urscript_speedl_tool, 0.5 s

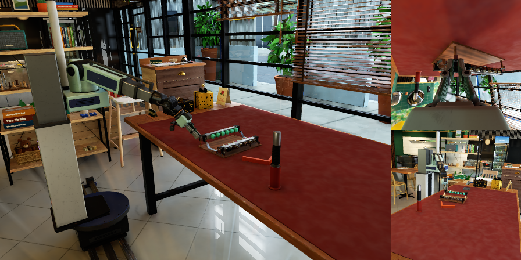R -13 528 1526, 62 75 -22, 33 0 94, 8. Base. Camera 593, -1 31 95, 100 4 0

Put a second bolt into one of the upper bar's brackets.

speedl(in_tool([0.004, 0.000, 0.006, -0.01, 0.02, 0.01]), a=5)
rq_move(254)
set_base([0.000, 0.000, 0.000])
